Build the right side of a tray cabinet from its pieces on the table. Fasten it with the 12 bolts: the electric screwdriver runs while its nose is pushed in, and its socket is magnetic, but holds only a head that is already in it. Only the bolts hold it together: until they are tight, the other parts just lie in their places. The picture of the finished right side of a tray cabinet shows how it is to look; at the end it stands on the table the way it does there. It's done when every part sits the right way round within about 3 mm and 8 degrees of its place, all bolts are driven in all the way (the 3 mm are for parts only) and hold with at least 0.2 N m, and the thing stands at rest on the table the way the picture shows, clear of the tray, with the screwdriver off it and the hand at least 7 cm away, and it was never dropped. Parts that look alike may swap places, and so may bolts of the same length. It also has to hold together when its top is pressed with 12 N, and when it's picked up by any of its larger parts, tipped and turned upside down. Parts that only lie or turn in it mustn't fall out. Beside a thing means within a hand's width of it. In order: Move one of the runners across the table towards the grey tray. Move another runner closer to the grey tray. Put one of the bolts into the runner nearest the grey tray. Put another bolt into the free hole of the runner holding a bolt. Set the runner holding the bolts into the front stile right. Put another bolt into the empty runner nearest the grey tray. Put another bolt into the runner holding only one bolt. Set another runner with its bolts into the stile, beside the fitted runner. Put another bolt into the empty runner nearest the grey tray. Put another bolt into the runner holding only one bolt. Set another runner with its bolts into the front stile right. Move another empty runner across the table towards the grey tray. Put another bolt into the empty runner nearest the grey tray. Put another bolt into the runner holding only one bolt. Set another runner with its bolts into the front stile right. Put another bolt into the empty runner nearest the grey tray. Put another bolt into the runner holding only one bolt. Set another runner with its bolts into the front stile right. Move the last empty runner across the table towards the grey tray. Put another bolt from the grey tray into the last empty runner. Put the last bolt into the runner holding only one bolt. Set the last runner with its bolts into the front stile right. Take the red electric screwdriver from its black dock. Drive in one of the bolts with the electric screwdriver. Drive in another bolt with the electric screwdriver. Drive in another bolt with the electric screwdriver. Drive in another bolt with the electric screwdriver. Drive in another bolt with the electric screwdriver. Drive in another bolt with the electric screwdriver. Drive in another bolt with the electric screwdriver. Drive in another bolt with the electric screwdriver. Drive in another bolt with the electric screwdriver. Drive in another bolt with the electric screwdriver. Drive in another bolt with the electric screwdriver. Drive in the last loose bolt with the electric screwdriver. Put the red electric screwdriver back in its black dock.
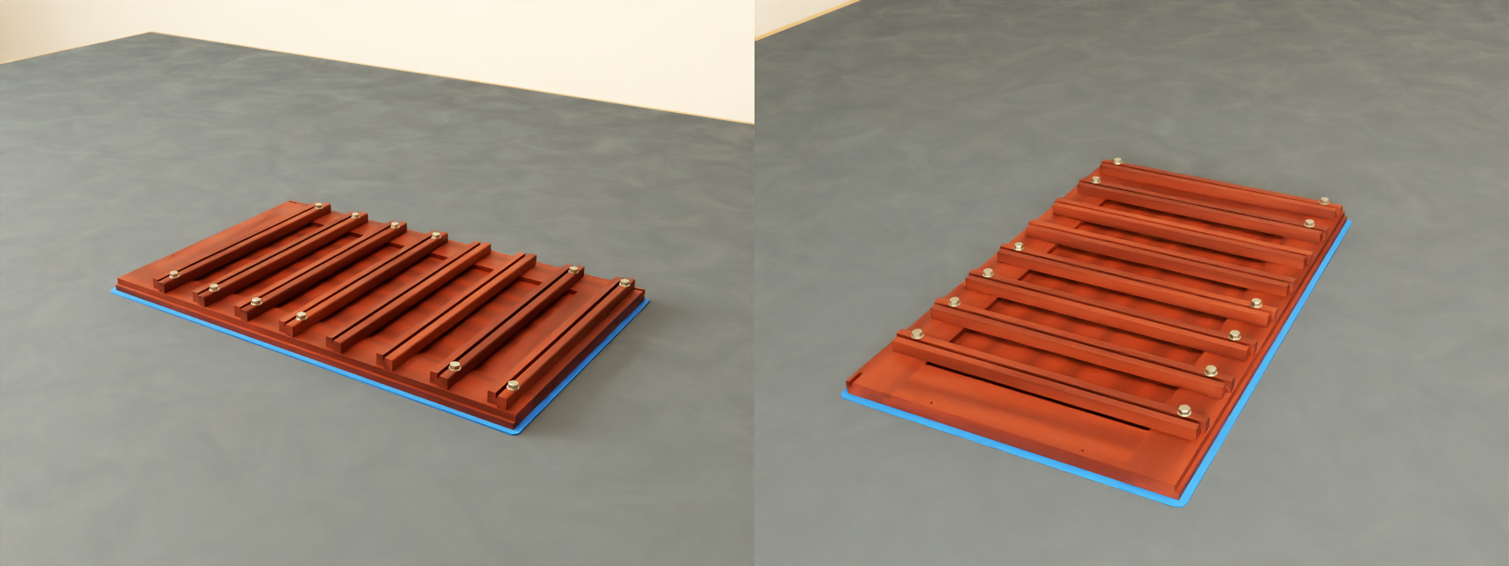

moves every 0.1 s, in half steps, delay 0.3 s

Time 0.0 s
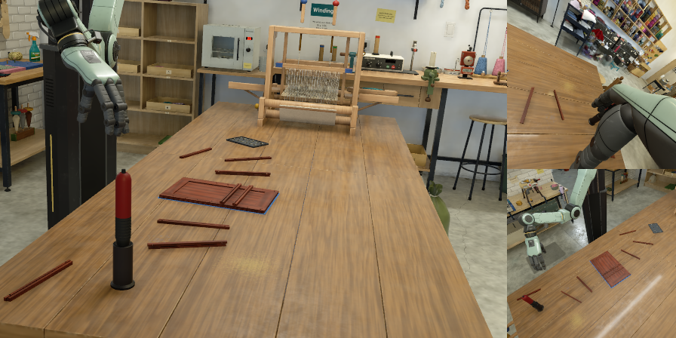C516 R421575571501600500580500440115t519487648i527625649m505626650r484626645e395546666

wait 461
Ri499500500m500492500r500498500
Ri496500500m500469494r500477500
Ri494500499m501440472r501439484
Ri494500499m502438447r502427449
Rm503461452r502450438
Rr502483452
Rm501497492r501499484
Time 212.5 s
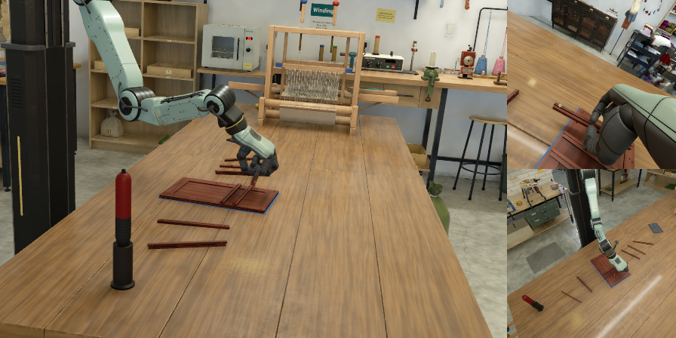C516 R512630666498598522599506485000t523544628i525570631m508554576r486552568e415590706

R501530469499508501500
R502530482
R502526496t501506497i501493496
R501516501
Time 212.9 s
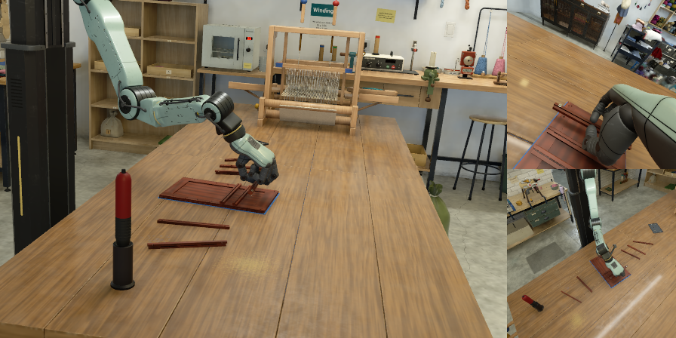C516 R512636657499597523597506477000t523544628i525570631m508554576r486552568e416587702

hold
R499500501
hold
hold
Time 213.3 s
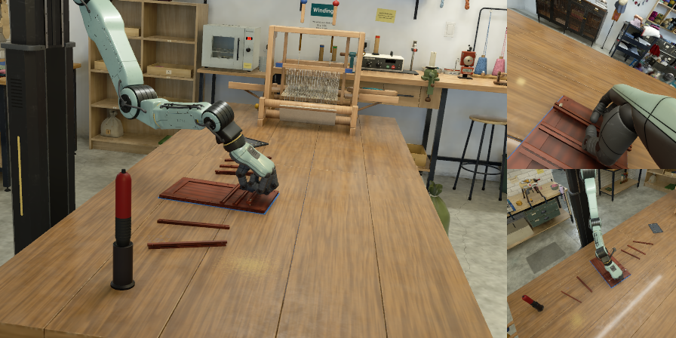C516 R512640655499598522597506476000t523544628i525570630m508554576r486552568e417587702

hold
hold
hold
hold
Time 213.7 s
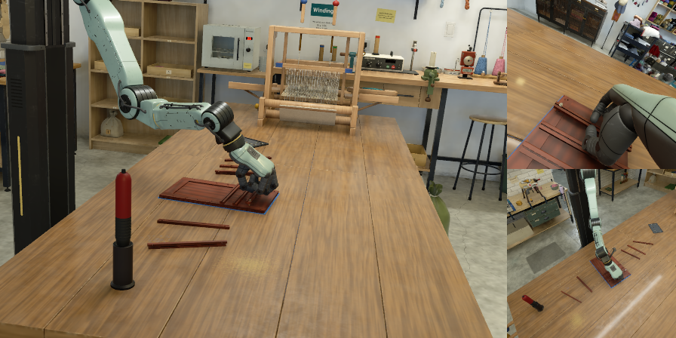C516 R512640656499598522597506476000t523544628i524570630m508554576r486552568e416587702

hold
hold
hold
hold
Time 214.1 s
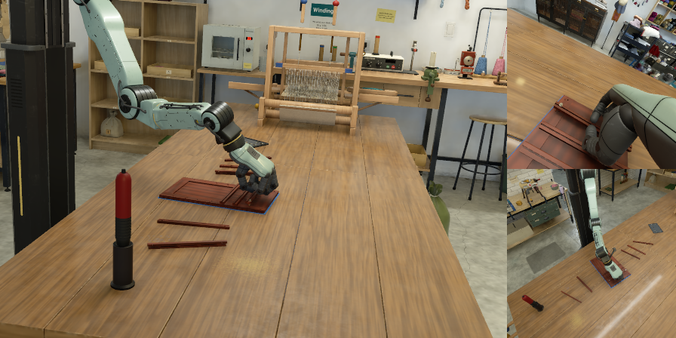C516 R512640656499598522597506476000t523544628i524570630m508554576r486552568e416587702

hold
hold
hold
hold
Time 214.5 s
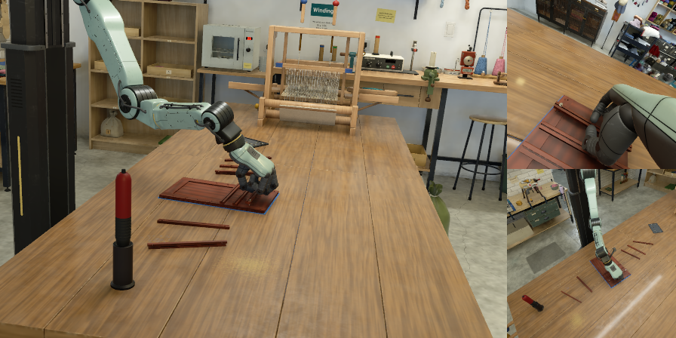C516 R512640656499598522597506476000t523544628i524570630m508554576r486552568e416587702

hold
hold
hold
hold
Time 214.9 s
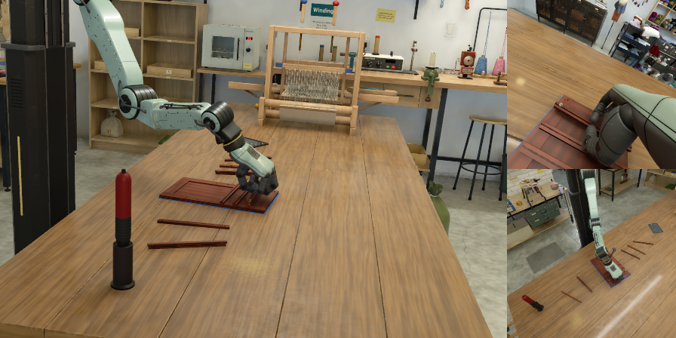C516 R512640656499598522597506476000t523544628i524570630m508554576r486552568e416587702

hold
R500502500499498499500
R500506500497496500500
R499506499
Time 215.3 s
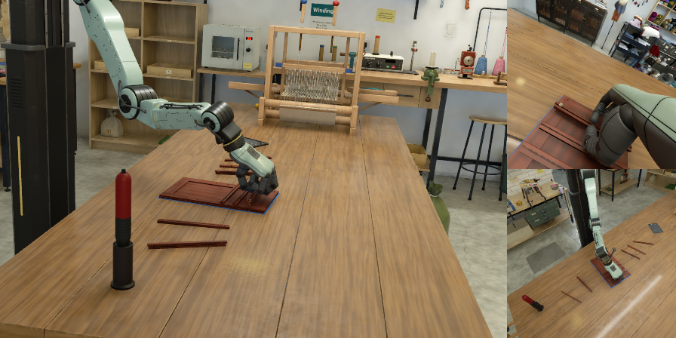C516 R512640656499598522597506476000t523544628i524570630m508554576r486552568e416587702

R499502499497498500500
hold
R500500500500500500500
hold
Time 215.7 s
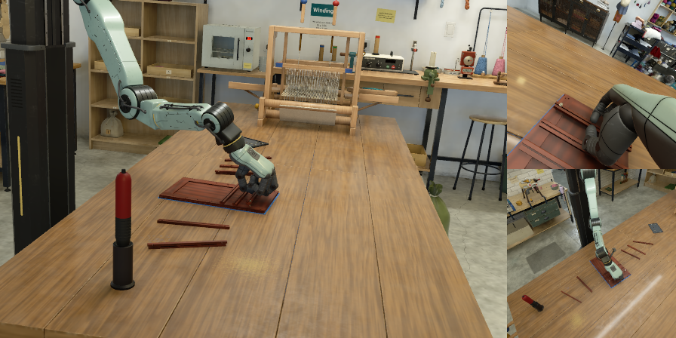C516 R512641655499598521597506477000t523544628i524570630m508554576r486552568e416587702

hold
hold
hold
hold
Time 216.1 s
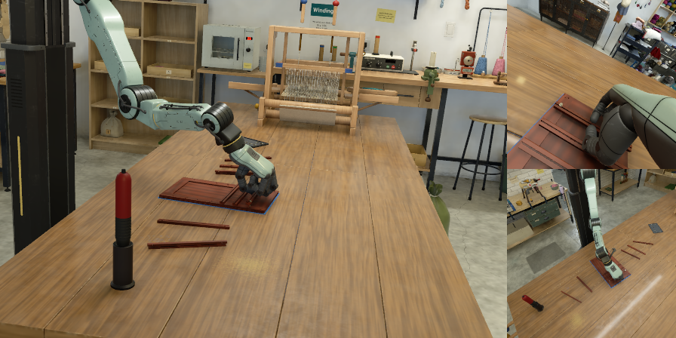C516 R512641655499598520597506478000t523544628i524570630m508554576r486552568e416587702

hold
hold
hold
hold
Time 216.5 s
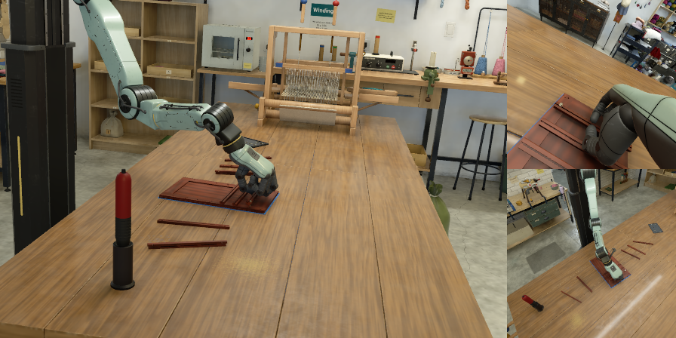C516 R512641655499598520597506478000t523544628i524570630m508554576r486552568e416587702

hold
hold
hold
R501502501
